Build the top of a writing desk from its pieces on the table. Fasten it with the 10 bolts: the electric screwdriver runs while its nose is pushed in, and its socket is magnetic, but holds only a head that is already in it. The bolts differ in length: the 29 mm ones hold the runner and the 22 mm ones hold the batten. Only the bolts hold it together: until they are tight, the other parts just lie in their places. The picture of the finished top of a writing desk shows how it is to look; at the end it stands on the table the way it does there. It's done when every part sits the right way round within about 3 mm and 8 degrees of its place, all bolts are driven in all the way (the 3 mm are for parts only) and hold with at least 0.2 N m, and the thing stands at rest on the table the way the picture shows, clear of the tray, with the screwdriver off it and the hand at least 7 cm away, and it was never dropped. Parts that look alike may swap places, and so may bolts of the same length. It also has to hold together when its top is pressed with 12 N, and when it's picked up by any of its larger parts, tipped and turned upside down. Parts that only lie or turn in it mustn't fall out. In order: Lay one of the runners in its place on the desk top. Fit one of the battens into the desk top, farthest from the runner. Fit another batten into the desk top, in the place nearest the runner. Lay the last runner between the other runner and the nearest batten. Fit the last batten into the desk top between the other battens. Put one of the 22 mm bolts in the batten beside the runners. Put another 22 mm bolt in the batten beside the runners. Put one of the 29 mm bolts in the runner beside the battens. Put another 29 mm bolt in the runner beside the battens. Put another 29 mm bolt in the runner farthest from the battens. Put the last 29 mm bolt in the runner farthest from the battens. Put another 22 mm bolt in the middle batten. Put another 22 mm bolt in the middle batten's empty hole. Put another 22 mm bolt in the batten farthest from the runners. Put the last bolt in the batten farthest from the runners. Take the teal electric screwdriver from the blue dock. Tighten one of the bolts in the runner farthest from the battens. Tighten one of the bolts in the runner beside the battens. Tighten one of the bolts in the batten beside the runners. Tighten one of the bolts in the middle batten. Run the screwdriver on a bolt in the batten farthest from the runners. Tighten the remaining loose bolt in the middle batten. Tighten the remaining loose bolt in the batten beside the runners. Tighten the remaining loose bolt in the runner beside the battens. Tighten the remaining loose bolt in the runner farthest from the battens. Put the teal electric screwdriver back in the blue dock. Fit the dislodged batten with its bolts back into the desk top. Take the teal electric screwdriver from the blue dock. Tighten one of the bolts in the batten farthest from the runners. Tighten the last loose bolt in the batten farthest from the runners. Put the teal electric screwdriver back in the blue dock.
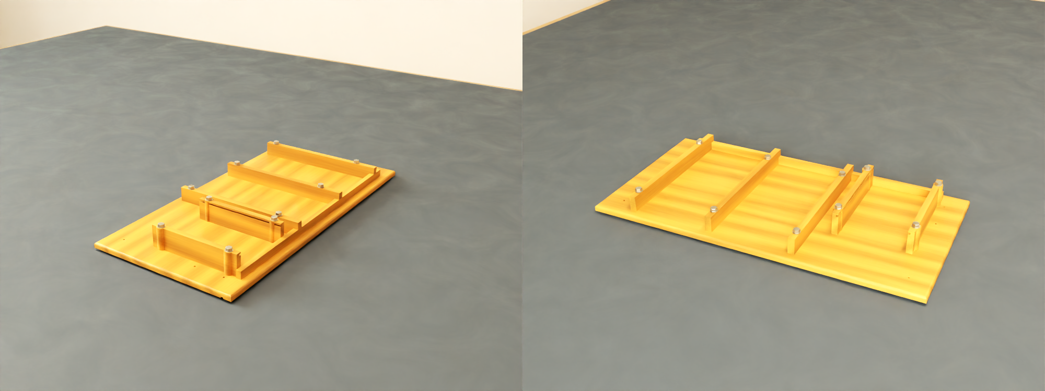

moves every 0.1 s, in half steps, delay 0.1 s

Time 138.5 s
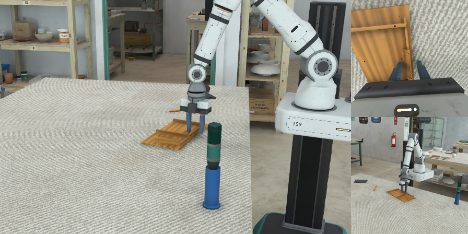C517 R517645653500600500591500459036e560501652

hold
hold
R501500502
R501502502
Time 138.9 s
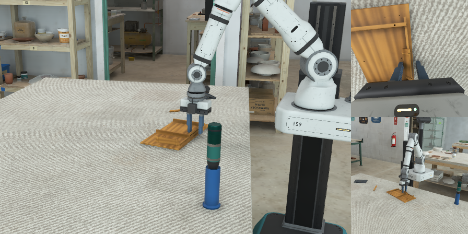C517 R517645653500600500591500459034e560501651

R501504502
R500504500
R498502501
R498502501
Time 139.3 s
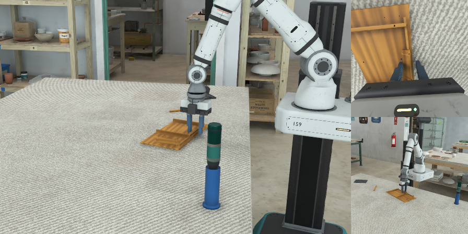C517 R517646653500600500591500459034e559502652

hold
hold
R500500500500500500492
hold
